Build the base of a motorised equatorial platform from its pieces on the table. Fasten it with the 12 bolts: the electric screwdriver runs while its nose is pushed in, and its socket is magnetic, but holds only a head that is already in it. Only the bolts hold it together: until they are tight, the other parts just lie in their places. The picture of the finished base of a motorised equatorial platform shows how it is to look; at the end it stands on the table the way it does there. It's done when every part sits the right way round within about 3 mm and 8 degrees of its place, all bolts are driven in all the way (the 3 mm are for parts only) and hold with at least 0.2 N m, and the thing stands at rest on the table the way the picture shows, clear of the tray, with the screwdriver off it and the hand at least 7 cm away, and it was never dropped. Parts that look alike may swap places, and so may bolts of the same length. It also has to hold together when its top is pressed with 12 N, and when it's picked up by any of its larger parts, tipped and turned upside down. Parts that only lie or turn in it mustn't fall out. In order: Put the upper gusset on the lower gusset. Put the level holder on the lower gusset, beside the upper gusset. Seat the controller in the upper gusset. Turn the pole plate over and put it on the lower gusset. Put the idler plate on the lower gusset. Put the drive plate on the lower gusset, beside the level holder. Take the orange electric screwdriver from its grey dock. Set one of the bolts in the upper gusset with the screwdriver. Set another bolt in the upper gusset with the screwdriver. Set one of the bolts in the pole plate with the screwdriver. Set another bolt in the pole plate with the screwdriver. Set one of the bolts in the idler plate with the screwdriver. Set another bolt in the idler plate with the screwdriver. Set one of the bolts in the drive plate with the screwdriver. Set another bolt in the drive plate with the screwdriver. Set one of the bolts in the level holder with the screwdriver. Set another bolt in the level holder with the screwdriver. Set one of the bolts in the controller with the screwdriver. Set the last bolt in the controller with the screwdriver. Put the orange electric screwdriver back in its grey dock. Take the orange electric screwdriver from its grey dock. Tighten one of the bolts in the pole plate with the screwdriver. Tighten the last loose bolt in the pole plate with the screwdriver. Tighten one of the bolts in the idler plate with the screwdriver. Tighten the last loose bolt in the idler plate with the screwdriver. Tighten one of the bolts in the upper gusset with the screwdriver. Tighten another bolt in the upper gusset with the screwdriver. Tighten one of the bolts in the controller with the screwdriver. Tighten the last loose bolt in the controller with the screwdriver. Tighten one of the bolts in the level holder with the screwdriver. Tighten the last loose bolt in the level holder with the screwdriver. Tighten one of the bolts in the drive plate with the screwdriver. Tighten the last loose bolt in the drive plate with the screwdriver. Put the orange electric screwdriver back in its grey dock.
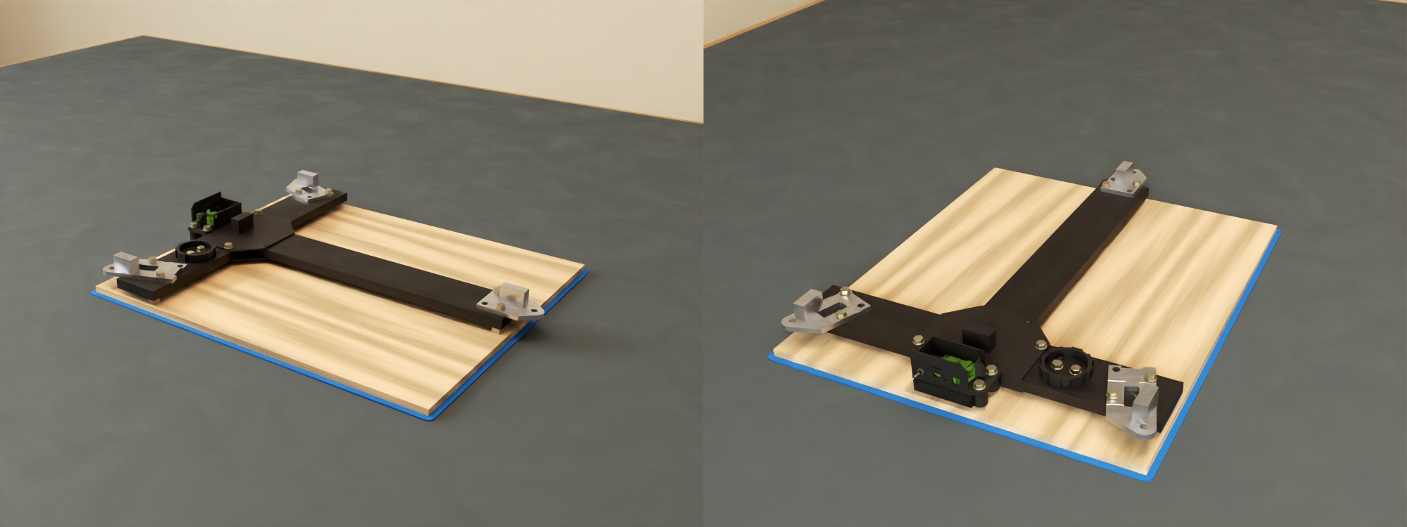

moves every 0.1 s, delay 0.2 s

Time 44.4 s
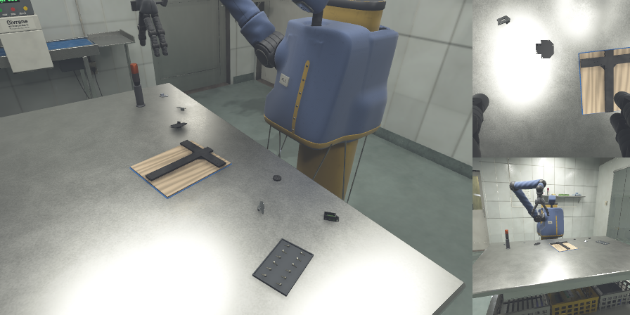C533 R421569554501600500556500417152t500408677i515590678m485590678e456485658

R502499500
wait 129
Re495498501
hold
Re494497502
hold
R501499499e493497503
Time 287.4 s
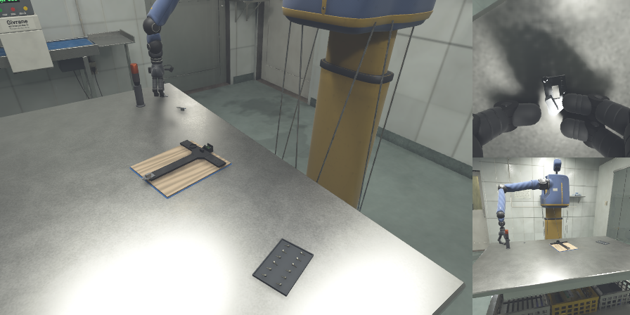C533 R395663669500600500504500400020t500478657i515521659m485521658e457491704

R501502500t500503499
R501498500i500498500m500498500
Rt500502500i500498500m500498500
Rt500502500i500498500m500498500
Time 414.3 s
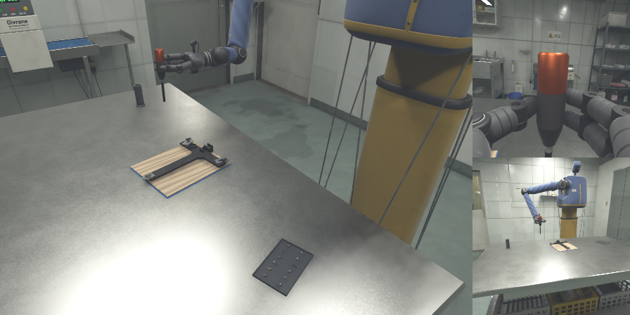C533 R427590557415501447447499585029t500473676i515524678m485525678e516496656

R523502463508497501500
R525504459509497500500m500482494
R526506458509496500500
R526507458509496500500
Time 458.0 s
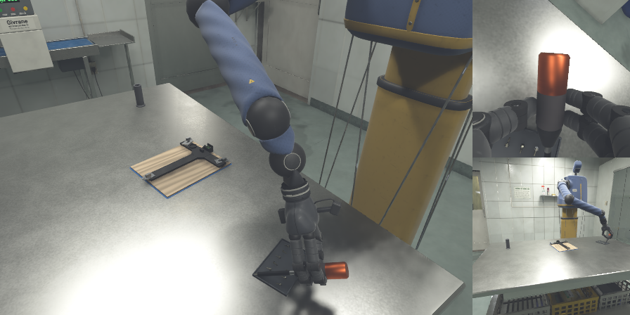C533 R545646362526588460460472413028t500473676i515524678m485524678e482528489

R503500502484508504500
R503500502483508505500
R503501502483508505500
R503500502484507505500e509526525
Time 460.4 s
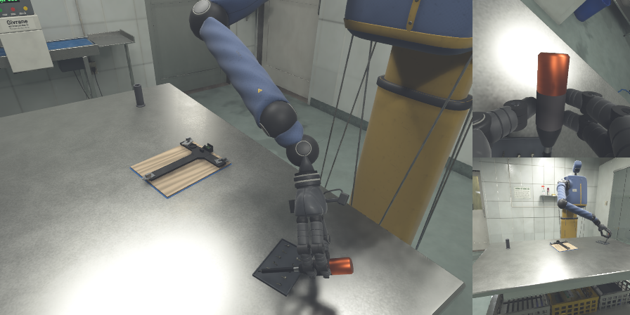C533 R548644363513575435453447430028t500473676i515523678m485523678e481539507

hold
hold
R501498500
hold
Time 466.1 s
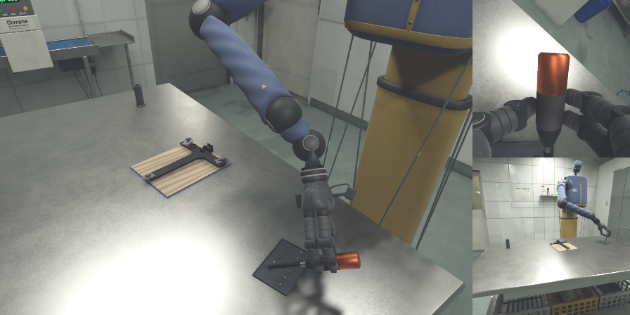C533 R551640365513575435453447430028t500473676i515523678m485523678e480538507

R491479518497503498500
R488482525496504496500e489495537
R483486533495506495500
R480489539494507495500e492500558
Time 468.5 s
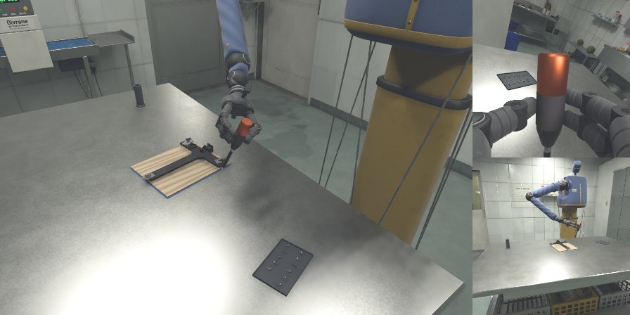C533 R500612460500530405406468490028t500473676i515523678m485524678e491514624

R479496541492503492500
R478496542492503492500
R479496543493503492500
R479497542492503492500
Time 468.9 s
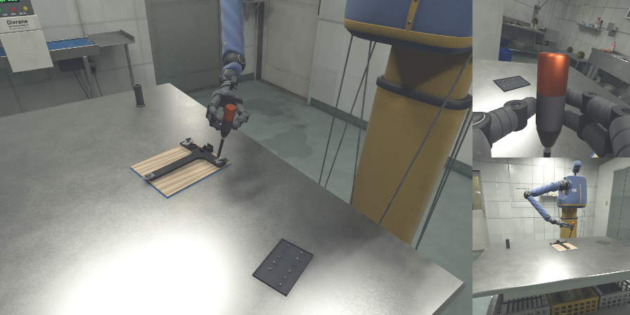C533 R490610481498518402402481498028t500473676i515523678m485524678e498507636

R481500538492502492500e505501505
R482503533493502493500
R485506525495502495500
R490510519496502496500
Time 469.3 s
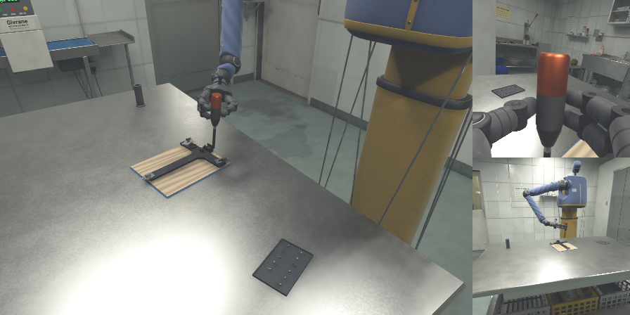C533 R480610499497508400400494503028t500473676i515524678m485524678e501506640

R494511512497501497500
R498511506
R500508501
R501506500500501500500
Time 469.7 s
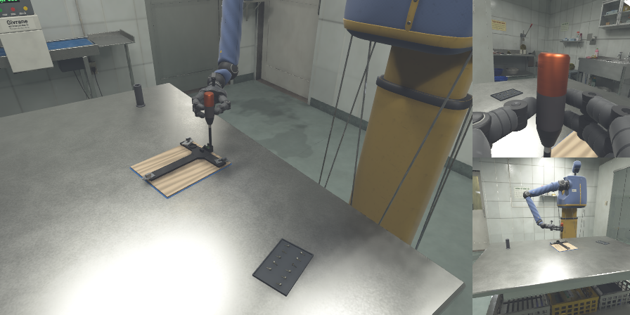C533 R475615507496503400400500504028t500473676i515524678m485524678e502510639

hold
hold
R501498499
Ri500486495
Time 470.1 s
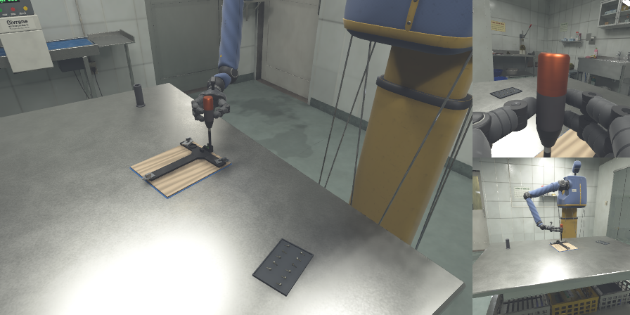C533 R475618507495503400400500505028t500473676i515524678m485524678e502512638

hold
hold
hold
hold
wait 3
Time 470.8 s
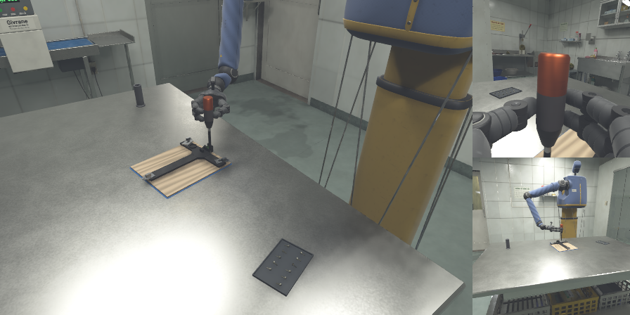C533 R475618507495503400400500505028t500473676i515524678m485524678e502512638

hold
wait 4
R501499501
R501500503
R501500504
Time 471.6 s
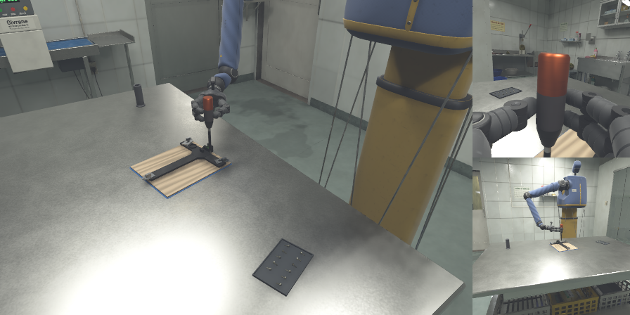C533 R475618507495503400400500505028t500473676i515524678m485524678e502512638

R500501504
R500501502
R501501500
R502500499
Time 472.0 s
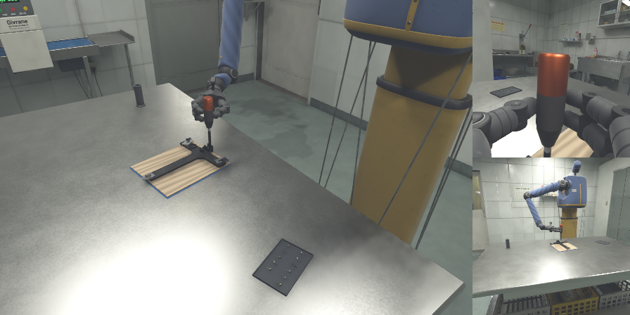C533 R475619509495503400400500505028t500473676i515524678m485524678e502512638

R502500499
R501500500
R501501500
hold
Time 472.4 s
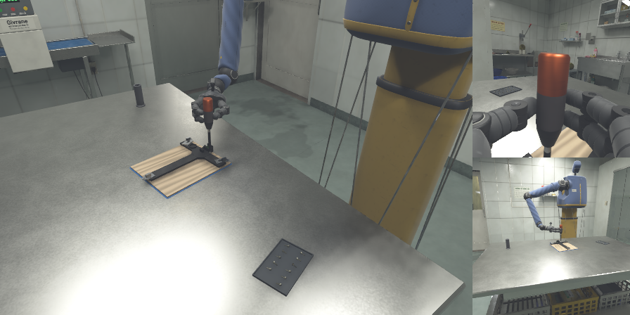C533 R475620509495503400400500505028t500473676i515524678m485524678e502513638

R502500500
R501501499
R501501499
R501500499
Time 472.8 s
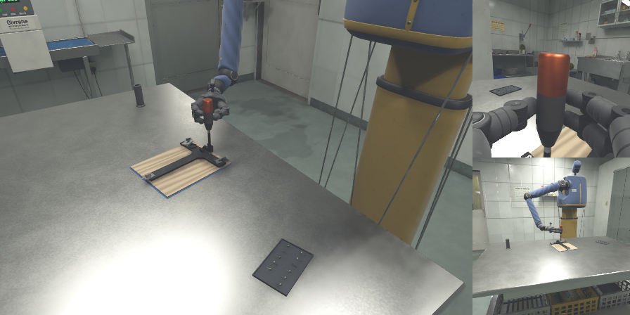C533 R475621509495503400400500505028t500473676i515524678m485524678e502515637

R502500500
R502500500
R502501500
R501498500
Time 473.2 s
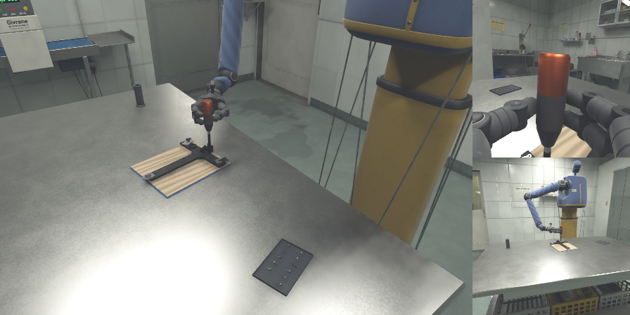C533 R475622509495503400400500505028t500473676i515524678m485524678e502515637

hold
hold
hold
hold
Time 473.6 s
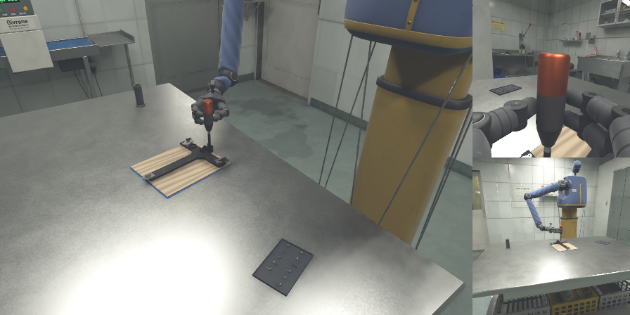C533 R475622509495503400400500505028t500473676i515524678m485524678e502515637

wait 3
R502500500
R502502499
hold
R501501500
hold
R501501500
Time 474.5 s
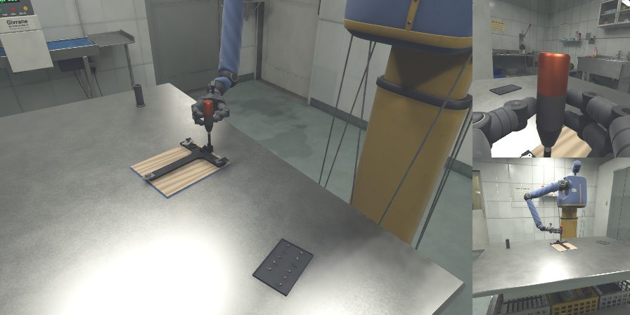C533 R475622509495503400400500505028t500473676i515524678m485524678e502516637

hold
hold
hold
R502501500
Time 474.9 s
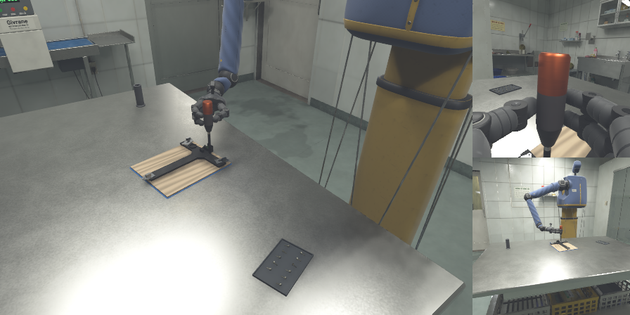C533 R475623509495503400400500505028t500473676i515524678m485524678e502516637

hold
hold
hold
hold
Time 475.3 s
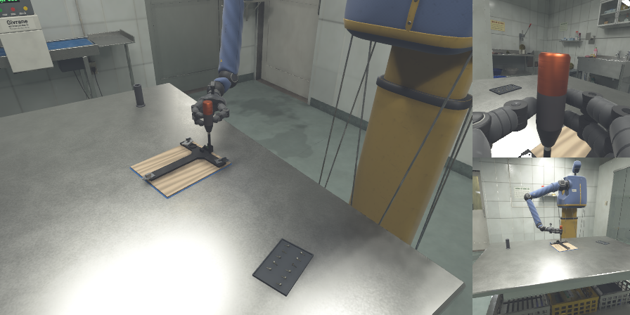C533 R475623509495503400400500505028t500473676i515524678m485524678e502516637

hold
hold
hold
hold
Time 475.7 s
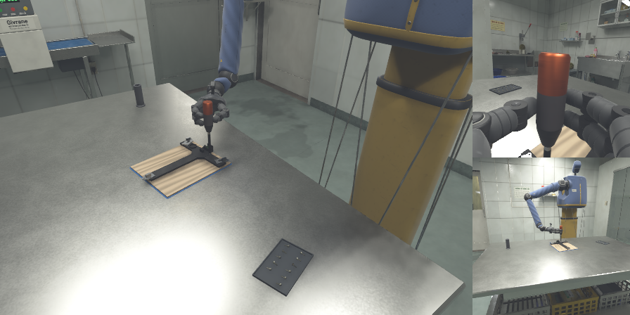C533 R475623509495503400400500505028t500473676i515524678m485524678e502516636

Re532516523
R502499500
R502496503
R500492503m500483494
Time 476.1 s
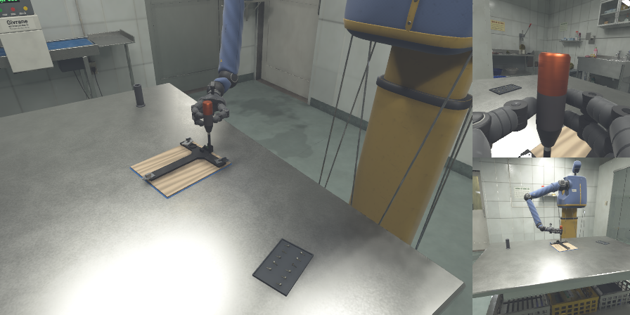C533 R475623508495503400400500505028t500473676i515524678m485524678e504517638

R502489500
R503486496
R503487496
R503491497
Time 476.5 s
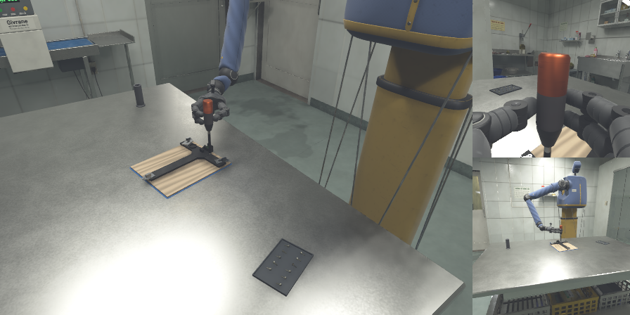C533 R475620509495503400400500505028t500473676i515524677m485524678e510517644

hold
hold
hold
R501498499
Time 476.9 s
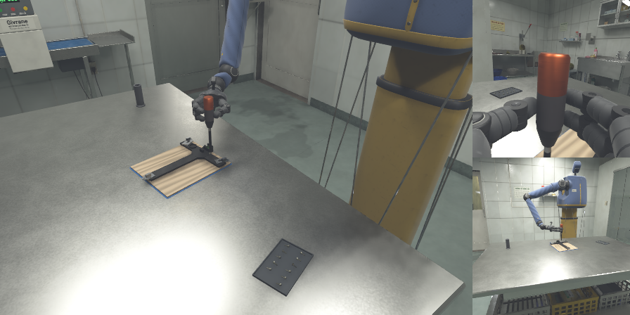C533 R476618508495503400400500505028t500473676i515524677m485524678e510515644

hold
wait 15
Ri500486496
hold
hold
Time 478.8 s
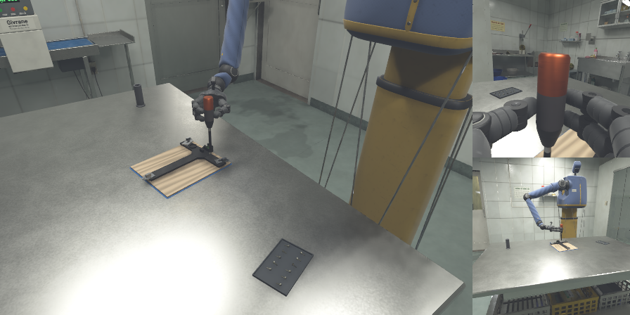C533 R476618508495503400400500505028t500473676i515524678m485524678e510515644

hold
hold
Ri500485495
hold
hold
hold
hold
hold
hold
hold
hold
hold
hold
hold
hold
hold
hold
hold
hold
hold
hold
hold
hold
hold
hold
hold
hold
hold
hold
hold
hold
hold
hold
hold
hold
hold
hold
hold
hold
hold
hold
hold
hold
hold
hold
hold
hold
hold
hold
hold
hold
hold
hold
hold
hold
hold
hold
hold
hold
hold
hold
hold
hold
hold
hold
hold
hold
hold
hold
hold
hold
hold
hold
hold
hold
hold
hold
hold
hold
hold
hold
Rt500520493
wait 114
Rm500482494
hold
hold
hold
hold
hold
hold
hold
hold
hold
hold
hold
hold
hold
hold
hold
hold
hold
hold
hold
hold
hold
hold
hold
hold
hold
hold
hold
hold
hold
hold
hold
hold
hold
hold
hold
hold
hold
hold
hold
hold
hold
hold
hold
hold
hold
hold
hold
hold
hold
hold
hold
hold
hold
hold
hold
hold
hold
hold
hold
hold
hold
hold
hold
hold
hold
hold
hold
hold
hold
hold
hold
hold
hold
Rm500482493
hold
hold
R502496499
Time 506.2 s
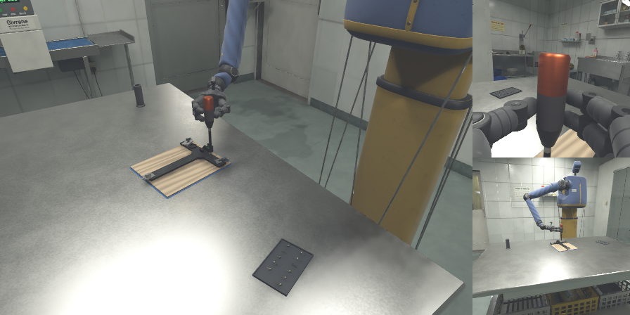C533 R476618508495503400400500505028t500473676i515524678m485524678e510515644

R502494499500500501500
R503491496502500504500
R505489492505499509500
R507489487508498515500
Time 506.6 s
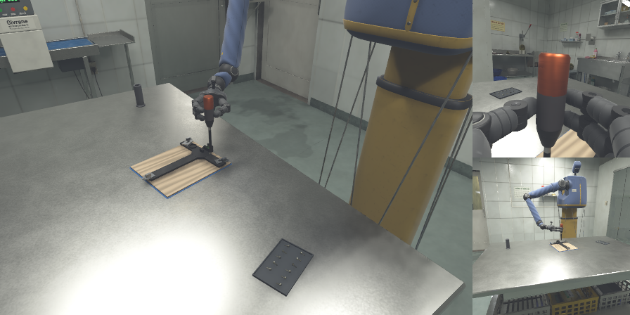C533 R476617507495503400400498505028t500473676i515524678m485524678e510515644

R509491482511497521500
R512494477514496526500
R513499473517494530500t500520493m500483494
R514502472518492532500
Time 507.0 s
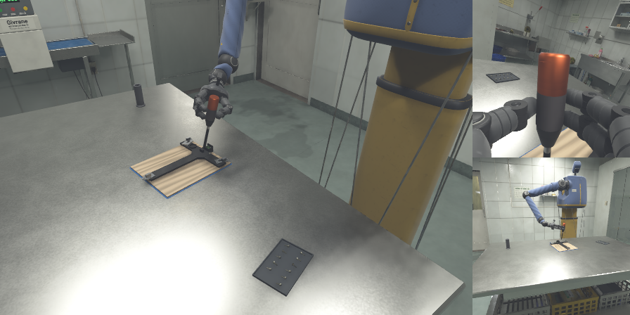C533 R479614499495518402406467499028t500473676i515524678m485523678e508506646

R515504472519490532500
R514504472519488532500e489497490
R513503472519486531500
R513503472519484529500
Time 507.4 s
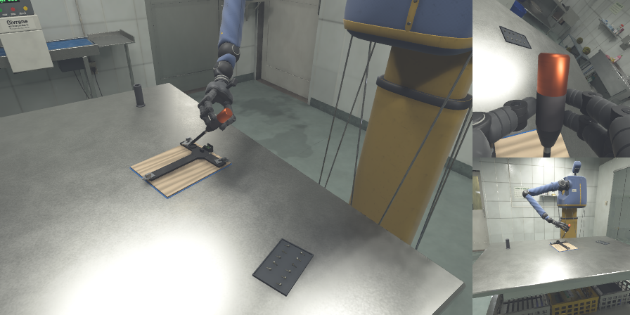C533 R484617488494539408429434477028t500473676i515523678m485523678e505504644

R513504473519482528500
R513504473519481528500
R513504473519480527500
R513504473519478525500e477513467
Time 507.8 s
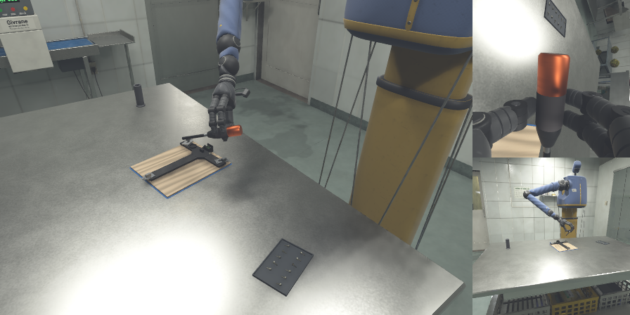C533 R489620476493560420473422444028t500473676i515523678m485523678e500507638

R513503473520477523500
R513503472520476522500
R513503472520475520500
R512503473520473518500
